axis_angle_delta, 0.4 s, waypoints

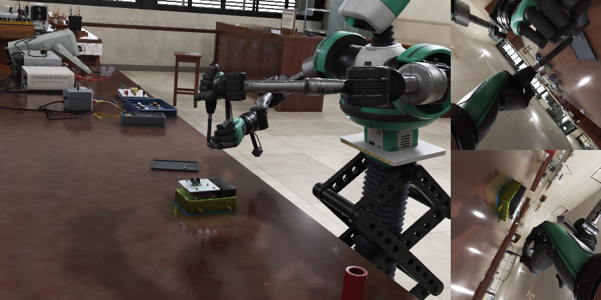R 556 -83 129, 96 -12 -23, 13 99 2, 0, tips 18 40 106, 19 53 108, 6 44 64, -10 42 57, -22 42 52. L 595 -126 275, 64 -76 -10, 76 63 14, 0, tips 35 -64 103, 20 -39 66, 6 -38 66, -9 -34 61, -22 -33 59. Base. Camera 1105 1400 540, -37 -89 -26, -93 36 8

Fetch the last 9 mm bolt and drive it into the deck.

right position: -0.1 0.0 0.2; rotation: -0.01 0.01 1.00 6.9; gripper: 0.1; thumb: 0.1 0.4 -0.2; index: 0.1 -0.3 -0.2; middle: 0.0 0.0 0.0; ring: 0.0 0.0 0.0; little: 0.0 0.0 0.0
left position: 0.0 0.0 0.1; rotation: 0.19 0.90 0.39 0.8; thumb: 0.0 0.0 -0.1; index: 0.1 -0.6 -0.7; middle: 0.0 -0.7 -0.7; ring: 0.0 -0.7 -0.8; little: 0.0 -0.7 -1.0
base: 0.0 0.0 0.0
